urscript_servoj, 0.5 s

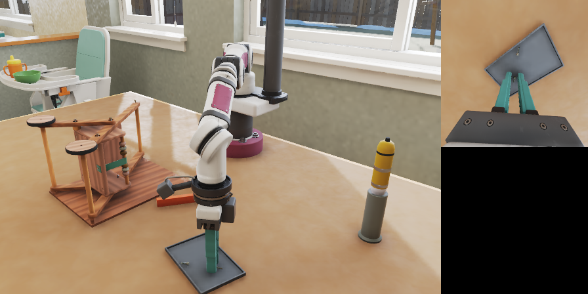R joints -37 80 26 -25 86 -113, 464 351 779, 1 1 -100, -82 -58 -1, 14. Camera 865 758 1261, -66 -64 -40, -69 72 0
servoj([-0.6462, 1.3967, 0.4621, -0.4350, 1.5085, -1.9780])
rq_move(211)

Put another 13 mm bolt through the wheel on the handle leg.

servoj([-0.6460, 1.3880, 0.4902, -0.4249, 1.4833, -1.9682])
rq_move(255)
